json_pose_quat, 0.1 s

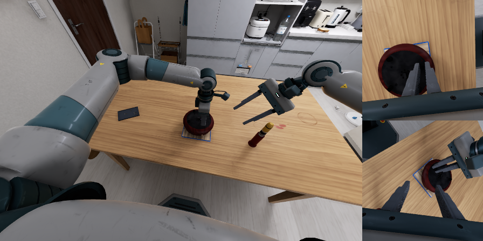R 540 -181 1019, 0 54 -84, 71 60 38, 67. L 559 -25 901, -1 -9 -100, -100 0 1, 14. Base. Camera 131 12 1428, 61 13 -78, 20 -98 0
{"right": {"position": [0.540, -0.181, 1.019], "rotation": [0.106, -0.367, -0.887, -0.260], "gripper": 0.067}, "left": {"position": [0.559, -0.025, 0.901], "rotation": [0.037, 0.705, -0.707, 0.030], "gripper": 0.014}, "base": [0.000, 0.000, 0.000]}

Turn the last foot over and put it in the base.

{"right": {"position": [0.548, -0.249, 1.014], "rotation": [0.051, -0.290, -0.943, -0.154], "gripper": 0.064}, "left": {"position": [0.561, -0.036, 0.889], "rotation": [0.003, 0.706, -0.709, 0.001], "gripper": 0.007}, "base": [0.000, 0.000, -0.001]}
